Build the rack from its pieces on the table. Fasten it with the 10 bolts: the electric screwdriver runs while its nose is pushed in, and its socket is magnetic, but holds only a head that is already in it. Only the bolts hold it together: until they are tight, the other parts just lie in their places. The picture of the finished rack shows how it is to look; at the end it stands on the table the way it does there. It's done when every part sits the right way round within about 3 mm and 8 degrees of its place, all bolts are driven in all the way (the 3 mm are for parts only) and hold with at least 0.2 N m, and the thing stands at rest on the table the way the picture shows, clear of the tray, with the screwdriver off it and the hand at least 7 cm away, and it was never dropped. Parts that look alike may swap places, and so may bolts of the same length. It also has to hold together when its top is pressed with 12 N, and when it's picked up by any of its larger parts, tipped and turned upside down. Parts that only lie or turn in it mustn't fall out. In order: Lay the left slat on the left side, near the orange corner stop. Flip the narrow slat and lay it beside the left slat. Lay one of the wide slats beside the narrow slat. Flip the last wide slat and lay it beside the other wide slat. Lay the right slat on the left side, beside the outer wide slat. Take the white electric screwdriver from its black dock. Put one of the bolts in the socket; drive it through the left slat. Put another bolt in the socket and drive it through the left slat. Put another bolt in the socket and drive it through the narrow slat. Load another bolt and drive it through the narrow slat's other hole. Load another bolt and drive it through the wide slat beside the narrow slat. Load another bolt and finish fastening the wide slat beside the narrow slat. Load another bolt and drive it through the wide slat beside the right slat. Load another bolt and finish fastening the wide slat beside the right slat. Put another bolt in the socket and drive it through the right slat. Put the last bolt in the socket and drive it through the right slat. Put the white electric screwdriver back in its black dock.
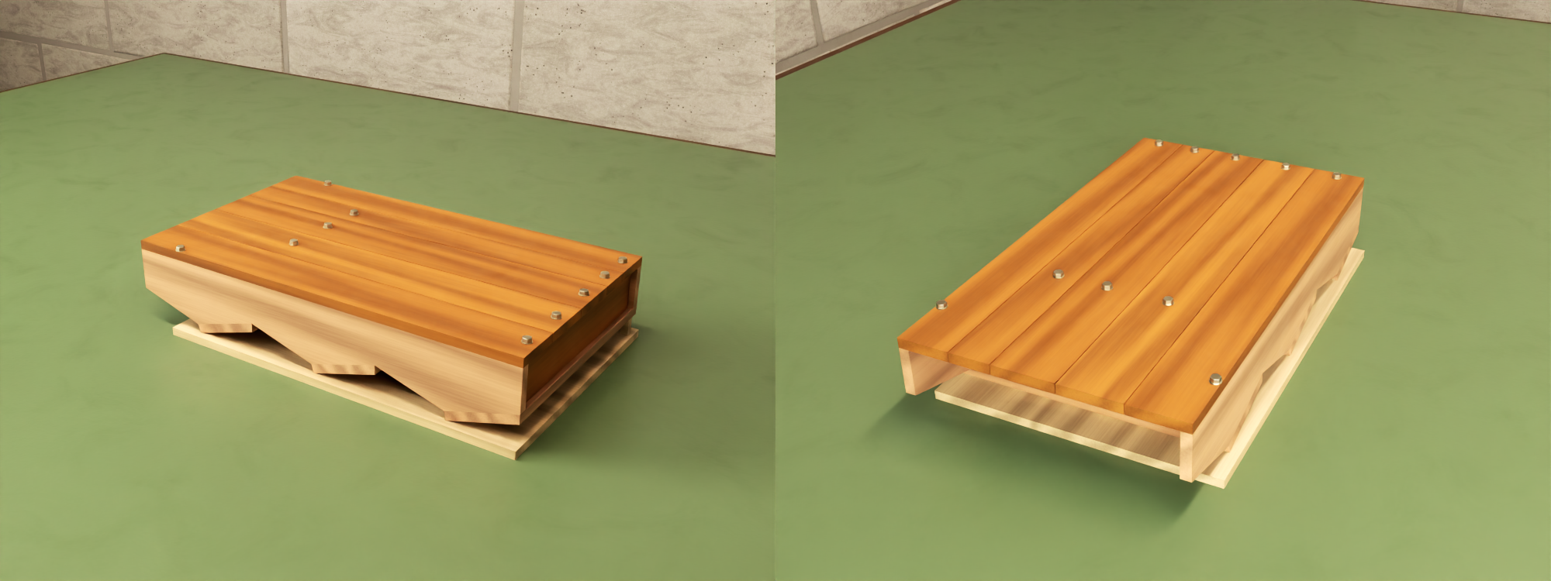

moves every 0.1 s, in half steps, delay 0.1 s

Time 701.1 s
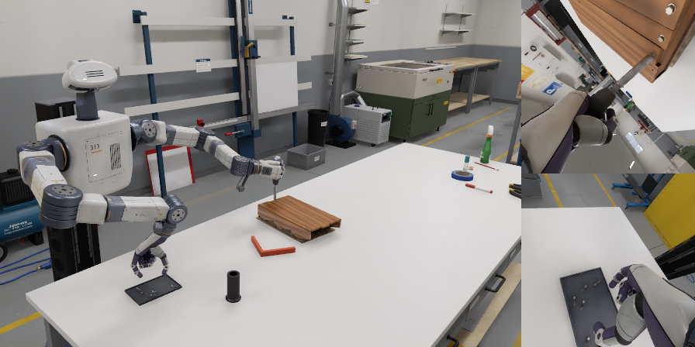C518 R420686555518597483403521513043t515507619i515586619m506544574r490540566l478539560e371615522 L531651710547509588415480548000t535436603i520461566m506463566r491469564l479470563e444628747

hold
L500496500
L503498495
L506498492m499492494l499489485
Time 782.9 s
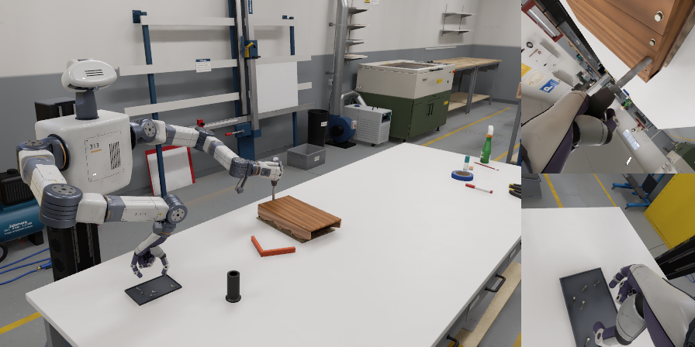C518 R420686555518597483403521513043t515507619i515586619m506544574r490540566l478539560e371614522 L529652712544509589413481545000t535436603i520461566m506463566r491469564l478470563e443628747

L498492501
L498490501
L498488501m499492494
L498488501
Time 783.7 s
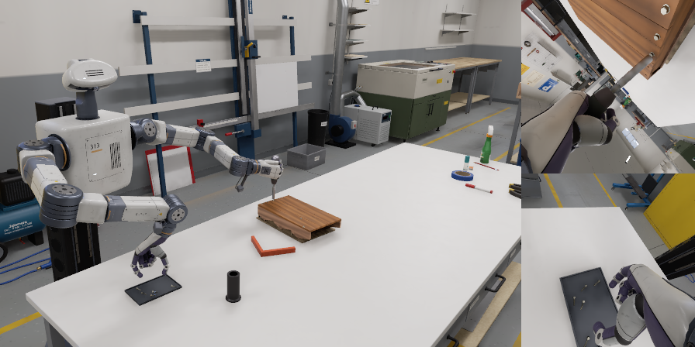C518 R421686555518597483403521513043t515507619i515586619m506544574r490540566l478539560e371614522 L529651712543509590413480544000t535436603i520461566m505463567r491469565l478470563e443628747

hold
hold
hold
hold
hold
hold
hold
hold
hold
hold
Lm500493493r499490490
hold
hold
hold
hold
hold
hold
hold
hold
hold
hold
hold
hold
hold
Lm500492494
Lr499490491
hold
hold
hold
Lr498490491
hold
hold
hold
hold
hold
hold
hold
Lm499493493
hold
hold
hold
hold
hold
hold
hold
hold
hold
Lr499490491
hold
Lm500492494
hold
hold
hold
hold
hold
Ll500488485
Li501495491
hold
hold
hold
hold
hold
Ll499489485
Li500494492m500493493
hold
Ll499489485
hold
hold
hold
hold
hold
Lm499492493
Li500494492
hold
Ll499489485
hold
hold
Lm500492494
hold
hold
hold
hold
hold
Lr498490490
hold
hold
hold
hold
hold
hold
Lm499493493
hold
hold
hold
hold
Lm500492493r499490491
hold
hold
hold
hold
hold
hold
Lm500492494
hold
hold
hold
hold
hold
hold
hold
hold
hold
hold
hold
hold
hold
Lm499493493
hold
hold
hold
hold
hold
hold
Lm500492493
hold
hold
Ll499489484
hold
hold
Lm500492494
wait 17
Ll500488485
Lm499493493
hold
hold
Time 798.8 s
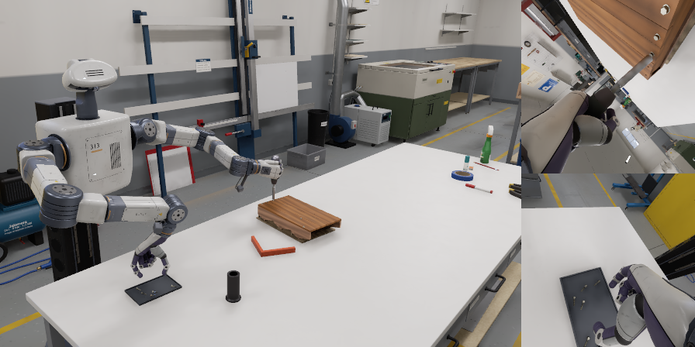C518 R420686555518597483403521513043t515507619i515586619m506544574r490540566l478539560e371614522 L529651712543509590413480544000t535436603i520461566m505463567r491469564l479470563e443628747

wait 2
R496504495 Ll499489485
R494508485500498500500
R488514472
R484516465500496500500
R484520465
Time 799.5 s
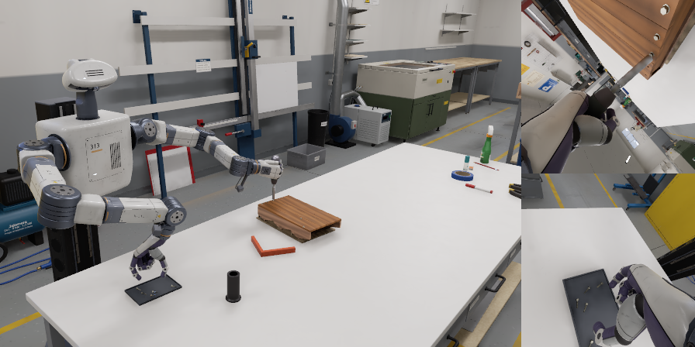C518 R419688552518597483403521513043t515507619i515586619m506544574r490540566l478539560e370615521 L529651712543509590413480544000t535436603i520461566m505463567r491469564l479470563e443628747

R488520472
R494522485 Ll499489485
R499520496 L500498500m500492494
R502514506
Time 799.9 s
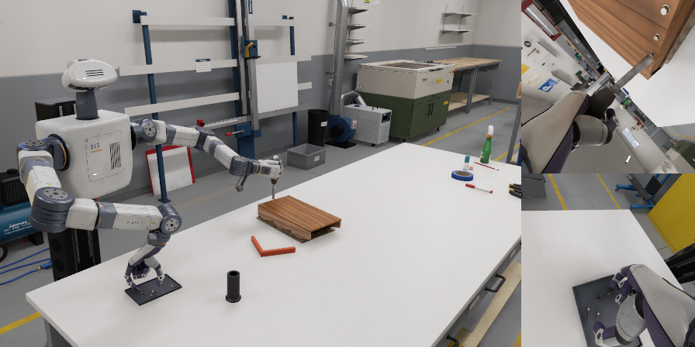C518 R417692547519597484403521511043t515507619i515586619m506544574r490540566l478539560e366616519 L529651712544509590413480544000t535436603i520461566m505463567r491469564l479470563e443628747

R505506511
R504500515
R507500517
R509500518
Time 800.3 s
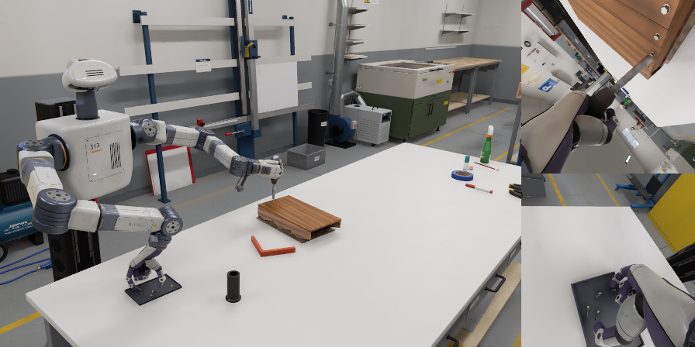C518 R418693549519597483403521511043t515507619i515586619m506544574r490540566l478539560e368618520 L529650712543509590413480544000t535436603i520461566m505463567r491469564l479470563e443628747

R513500515
R514500513
R514500511
R513498509
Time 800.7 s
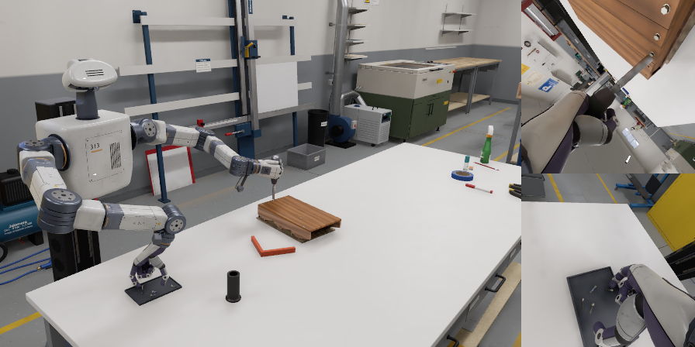C518 R420693552518597483403520511043t515507619i515586619m506544574r490540566l478539560e370618522 L529650712543509590413480544000t535436603i520461566m505463567r491469564l479470563e443628747

R510496505
R503488503
R499480502
R494474502501498502500
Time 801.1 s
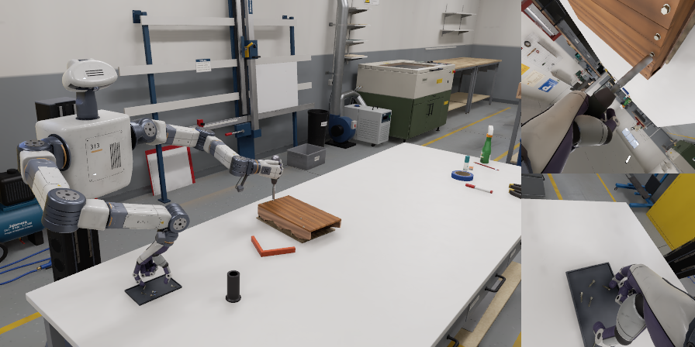C518 R422692553518597484403520511043t515507619i515586619m506544574r490540566l478539560e372618523 L529650712543509590413480544000t535436603i520461566m505463567r491469564l479470563e443628747

R492476502501500504500t500501498i500497496
R490482503503500510500t501511489i501488488
R488492503504502513500t501512488i501489489
R489500505506502515500t501509491i501491494
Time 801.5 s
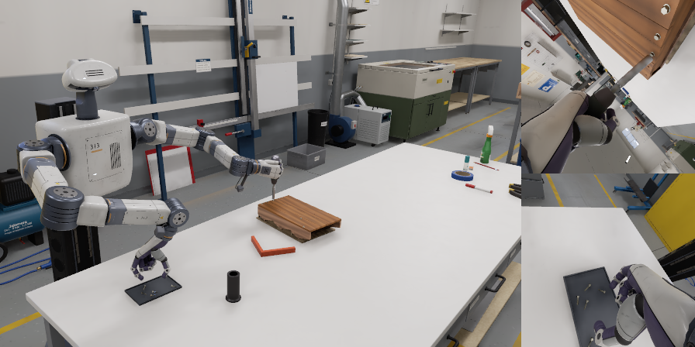C518 R421688554516597484402518511035t515512615i516580614m506544574r490540566l478539560e372616523 L529650712544509590413480544000t535436603i520461566m505463567r491469564l479470563e443628747

R487504506507502517500t501507497i501490499e510502507 Lm500493493
R485504506507502517500t501510499i501488500
R485504504505502517500t501509500i501488500e513494509
R487504506504500515500i501495500
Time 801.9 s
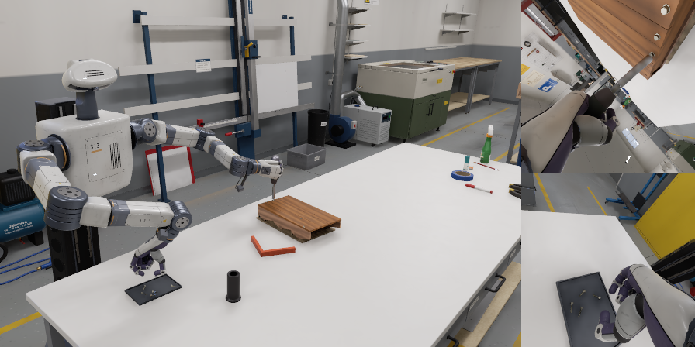C518 R418688555505599488401506513016t517524606i517566608m506544574r490540566l478539560e374617524 L529651712543509590413480544000t535436603i520461566m506463567r491469564l479470563e443628747

R489504505504500513500t500505500i500496500e515490508
R491510505505502511500t500506500i500498500
R494514502502502508500t500499499i501494498m500500499r500500499l500500499
R498516501t501506496i502489494m500500497r500500497l501500497
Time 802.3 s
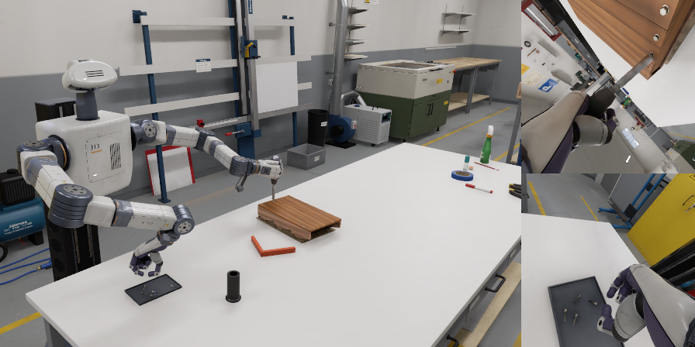C518 R415690556495600491401497514004t517533607i518559608m506544574r490540566l478539560e376616526 L529651712543509590413480544000t535436603i520461566m506463566r491469564l479470563e443629747

R498514501t502513492i503484490m500500497
R498510499i503489493m500500497r500500497l501500497
Rt499497503i498509504m500500502r500500502l500500502
Ri498509504r500500502l500500502 Lm499492494
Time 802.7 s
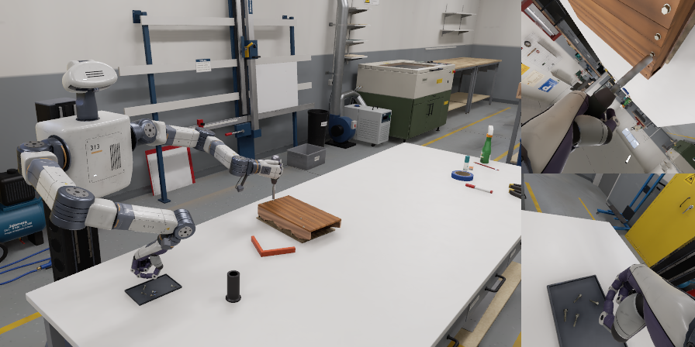C518 R415692556494599492401495514000t518539603i520550604m506544571r490540563l479539557e377618526 L529650712543509590413480544000t535436603i520461566m506463566r491469564l479470563e443628747

hold
Rm500500502r500500502l500500501
Rt500500501
hold
hold
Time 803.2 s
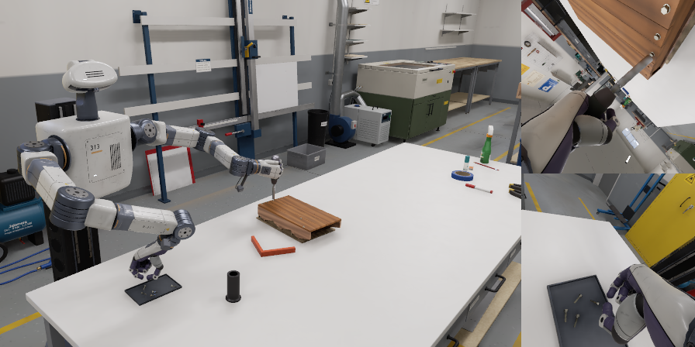C518 R415692556494599492401495514001t517535607i518559608m506543574r490540566l479539559e377618526 L529650712543509590413480544000t535436603i520461566m505463567r491469564l479470563e443628747

hold
hold
hold
hold
hold
hold
hold
Lm500492493
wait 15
Lr498489491
hold
R499502498500498500500
R501506496500496500500
R500510494500492500500 Ll499489485
R498510492500492500500
R498510492500490500500
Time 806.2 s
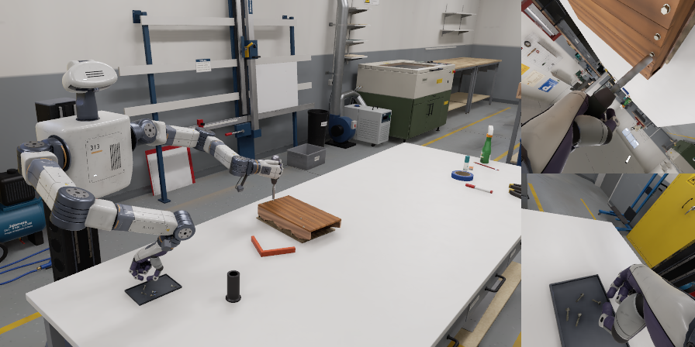C518 R415693555494599491401495511001t517535607i518559608m506543574r490540566l479539559e377618527 L529650712543509590413480544000t535436603i520461566m505463567r491469565l478470563e443628747

R498510492500492500500
R498510494500492500500
R498510492500492500500
R498510492500492500500
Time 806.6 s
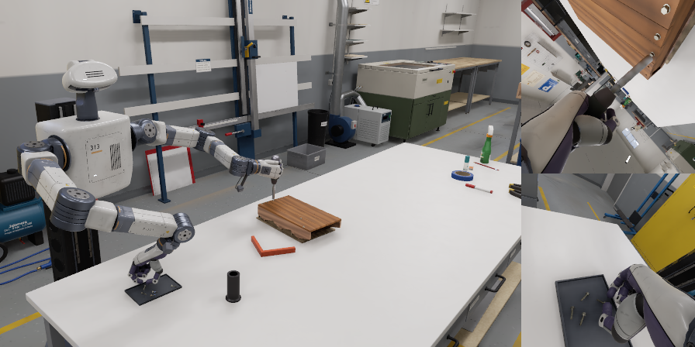C518 R414695554494599491400495506001t517535607i518559608m506543574r490540566l479539559e377619527 L529650712543509590413480544000t535436603i520461566m505463567r491469565l478470563e443628747

R498510492500492500500 Lr499490491
R499508496
R501508498
R502508499
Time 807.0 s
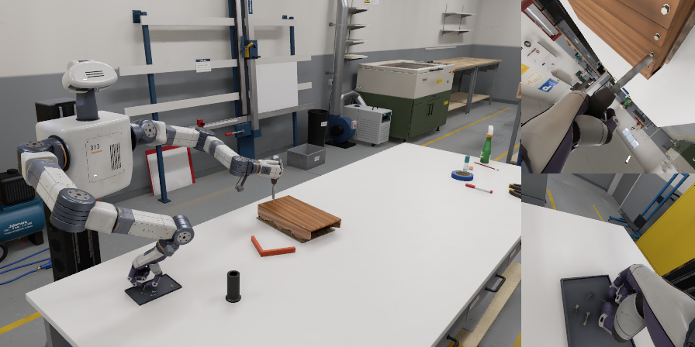C518 R414697552495599491400495501001t517535607i518559608m506543574r490540566l479539559e377620527 L529650712543509590413480544000t535436603i520461566m505463567r491469565l478470563e443628747

R500510500
R500510500
R500500500
hold
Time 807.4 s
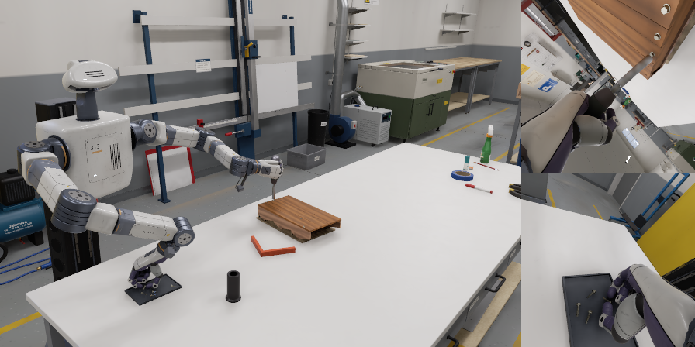C518 R415699552495599491400495501000t517536606i518559608m506543574r490540566l479539559e377621527 L529650712543509590413480544000t535436603i520461566m505463567r491469565l478470563e443628747

Rt500499501
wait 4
Lr498490490
hold
Rt500499500
Rt500500499i500499500
R499502498t501503499i501497499m500500498r500500498l500500499
R499504498t501506497i501495497m500500497r500500497l500500497
R500506500i501495497m500500497 Lr499490491
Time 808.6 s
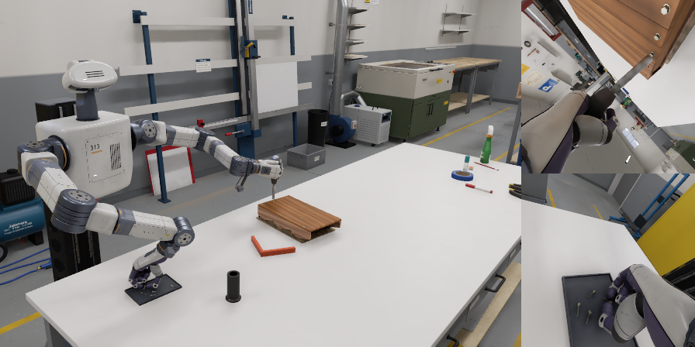C518 R415698552495599491400495501000t517536606i519558607m506543574r490540566l479539559e377621527 L529650712543509590413480544000t535436603i520461566m505463567r491469564l478470563e443628747

R498506501t500504498m500500497r500500497l501500497
R498504501i500498500m500500497r500500497
R498506501m500500497l501501498
Rt500502500i500497500m500500497r500500497l500500498
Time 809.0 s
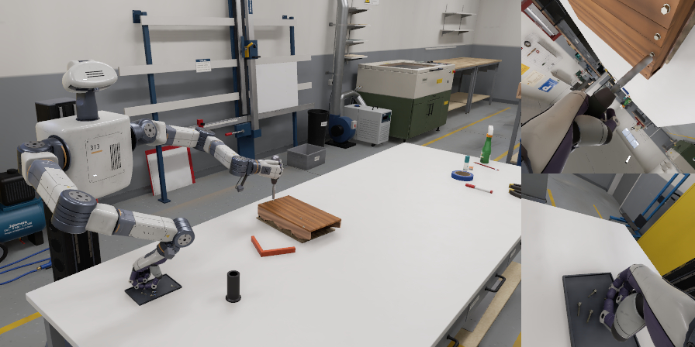C518 R415699552495599491400495501000t518541604i519555605m506543570r491540562l479539555e377621527 L529650712543509590413480544000t535436603i520461566m505463567r491469564l478470563e443628747

R500504500m500500497l500500498
Rm500500497r499500497l500500498
Rt500501501i500499500m500500497l500501498
Rt500500501m500501498r500501498l500501499
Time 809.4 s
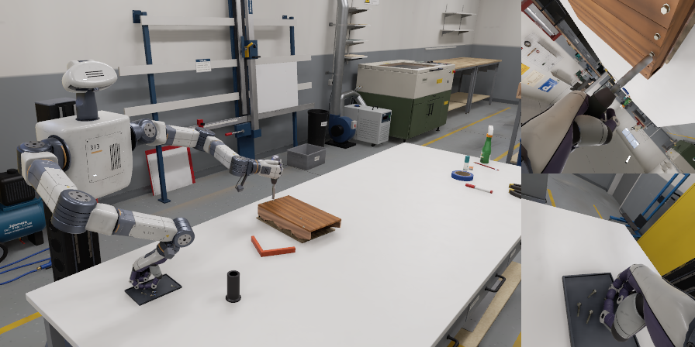C518 R415699552495599491400495501000t518540604i519554606m507544566r490540559l479540553e377621527 L529650712543509590413480544000t535436603i520461566m505463567r491469564l478470563e443628747

Rt500502500i500498499l500501500
Rm500501499r500502499l500501500
hold
Rt500502500i501497499
Rt500503500i501496499
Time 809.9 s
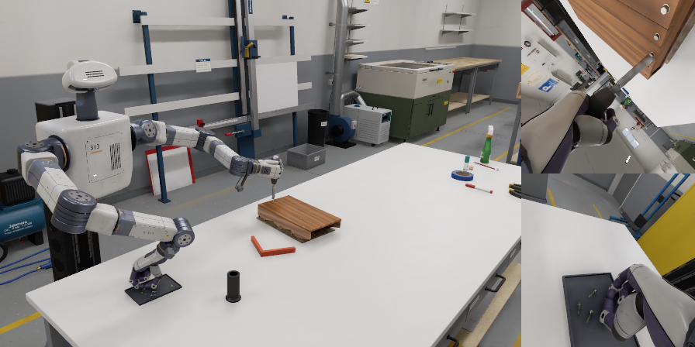C518 R415699552495599491400495501000t518541604i519554606m507545563r490542557l478541552e377621527 L529650712543509590413480544000t535436603i520461566m505463567r491469564l478470563e443628747

Rr500501499l500500499
hold
Rt500503499e467582501
hold
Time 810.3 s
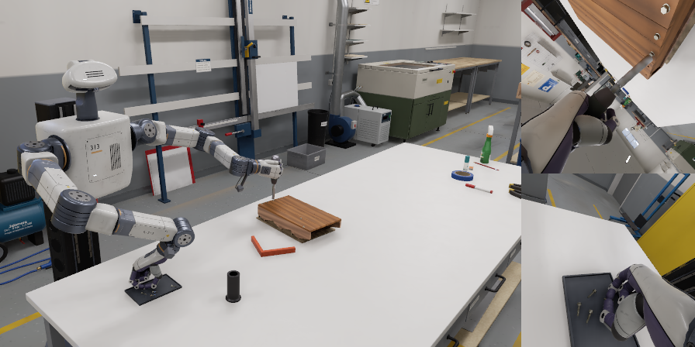C518 R415699552495599491400495501000t518541605i520554606m507545563r490543556l478541551e377621527 L529650712543509590413480544000t535436603i520461566m505463567r491469564l478470563e443628747

Ri500495498
Rt500504499
Ri501496498
R498504499t501503500i501497499 L500496500
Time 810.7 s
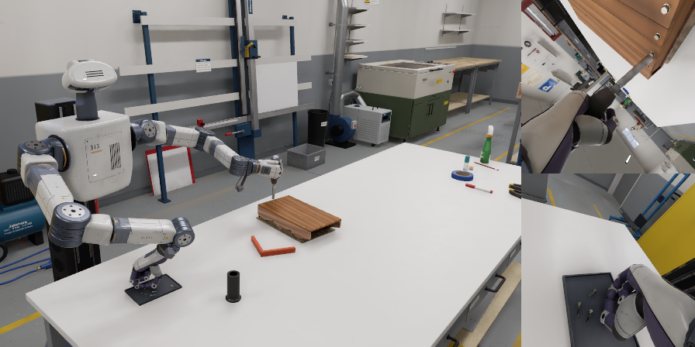C518 R415699552495599491400495501000t517541605i519554606m507545563r490543556l478541551e373631527 L529650712544509590413480544000t535436603i520461566m505463567r491469564l478470563e443628747

R498502499t501502500e503490497 L499488498
R498496499i500498499 L496478495
R498490499l500500501e505476494 L495468489498504501500
R499476498502500499500m500500501r499500501e505466494 L490460474498508501500
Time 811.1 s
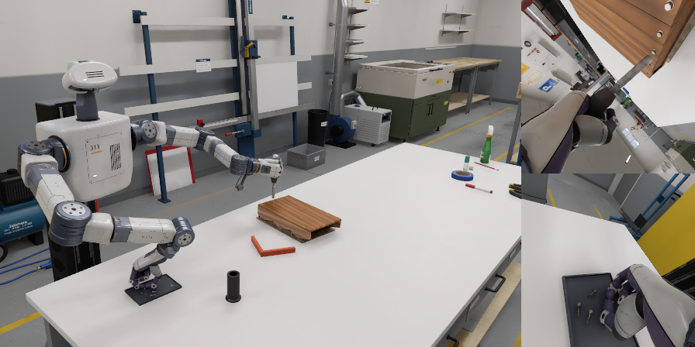C518 R415699552495599491400495501000t518541605i520554607m507545563r490543556l478541551e374630527 L529649712544509590413480544000t535436603i520461566m505463567r491469564l478470563e444628747

R500464500e506454492 L481454458498514501500
R501456498506502498500l501500501e503450489 L473452437496520501500
R503454497512506499500m500500501r500499501e498448486 L466450420496526501500
R506452492520512498500e489452484 L463448409496530499500
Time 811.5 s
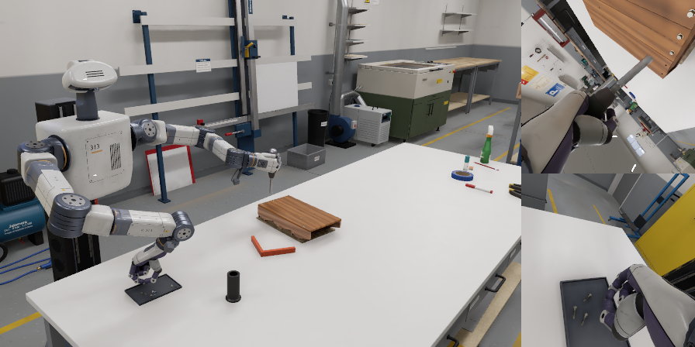C518 R415693552495600492400495501000t518541605i519554607m507545564r489543557l478541552e375622525 L526641704551510585417480552000t535436603i520461566m505463567r491469564l478470563e444626747

R505458494527516498500m500500501e485458484 L462450407496530499500
R504464493532518497500t500501500r500500501 L461450409494530502500
R505470494534520494500l500499501 L459450410495530504500
R504470493536520494500m500499501 L461448407496532501500
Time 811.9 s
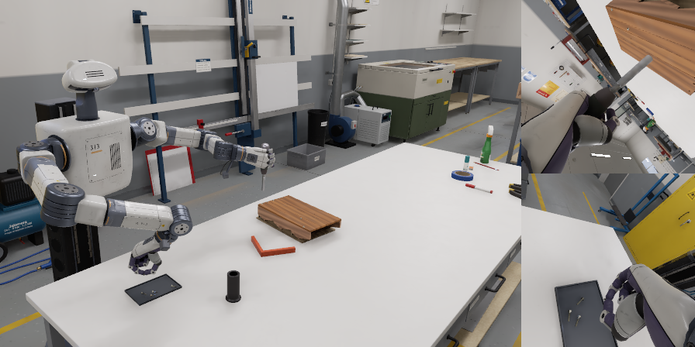C518 R416684552497599512401496511000t518541605i519554607m507545565r490542558l478541552e370614521 L518630683569512571431482570000t535436603i520461566m505463567r491469564l478470563e448630742

R504472493535520492500 L459450402496532501500
R504470493535520492500m500500501e463502482 L459452402496532501500
R504470493535520490500 L460450405496530501500
R504468493534520488500 L460450405497532503500
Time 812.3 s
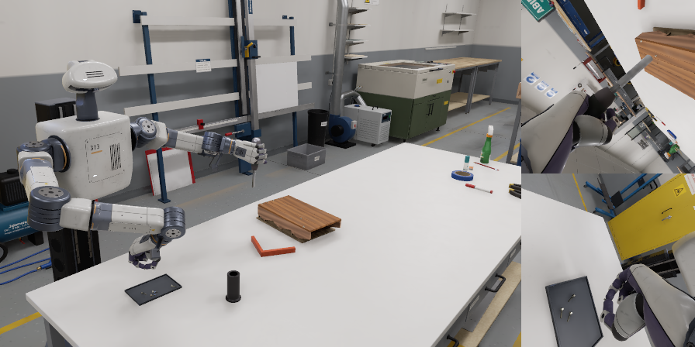C518 R417677551505594535403497524000t518541606i519554607m507544566r490542559l478540553e363615517 L511620663583514554448483584000t535436603i520461566m505463567r491469564l478470563e454635731

R503472495534520488500 L461450407497532503500
R503470495533520486500 L461450407497532503500
R502472493533520486500 L462452407495530504500
R500472494533520484500 L461456403495532504500
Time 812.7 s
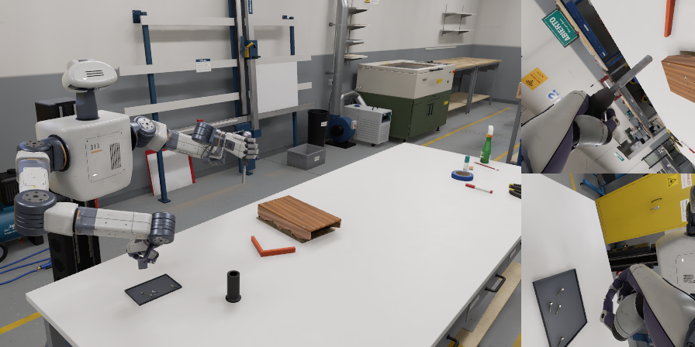C518 R418672551517584551406498535000t518541606i519554607m507544566r490542559l478540553e357617515 L505612647591516538465484592000t535436603i520461566m505463567r491469564l478470563e459637721

R503474495532520482500 L461464401496532501500
R503472495532520482500 L460478399496534501500l500488484
R503472495530520481500 L460486399496534501500
R508472498528522481500e455532494 L460492397494534502500
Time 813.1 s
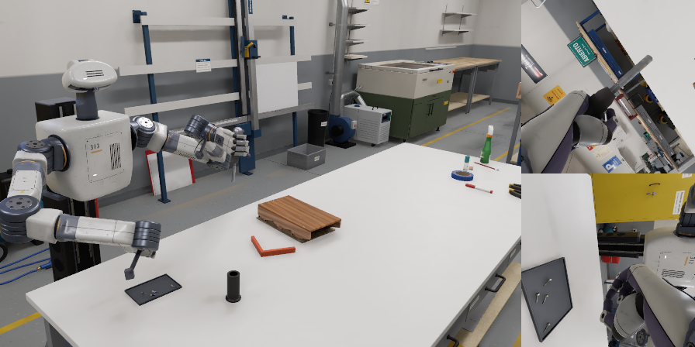C518 R420666551534568565412499547000t518541606i519554607m507544566r490542559l478540553e348620512 L497605627597517517485486598000t535436603i520461566m505463567r491469564l479470563e465637705

R513472502526524482500e458540498 L459494395494536502500
R521472506524528483500e463542502 L460496397496536501500
R529470508520532484500e464536504 L462496397497536503500
R537468512514534485500e471536506 L462496399497534503500
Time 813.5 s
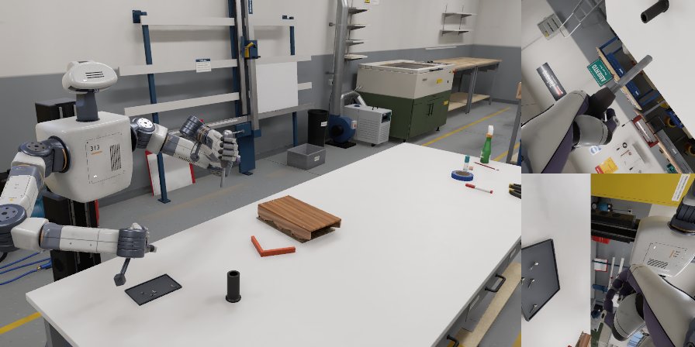C518 R423660551552551569420499561000t518541606i519554607m507544566r490542559l478540553e340627512 L490604605598518494509488599000t535436603i520461566m505463567r491469564l479470563e467639692

R542468515513536486500e476542509 L462496397495534504500l499489485
R546466516511536486500e479544512 L462494397494534502500
R548466515511538486500e482548516 L462494397495536504500
R549464517510538485500i500498499e487550518 L462494399497536503500
